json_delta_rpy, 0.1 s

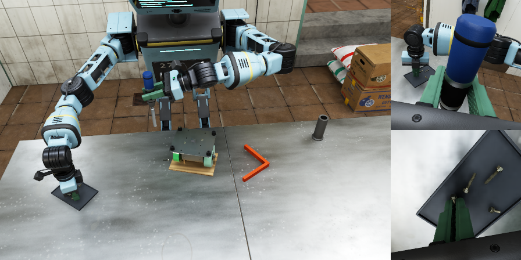R 672 -416 15, 0 0 -100, -95 -32 0, 3. L 511 -126 330, 3 -97 -25, -100 -3 0, 31. Base. Camera 1383 -8 948, -74 3 -67, 7 100 -3

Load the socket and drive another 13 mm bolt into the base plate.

{"right": {"grip": 0.00}, "left": {"grip": 0.00}}
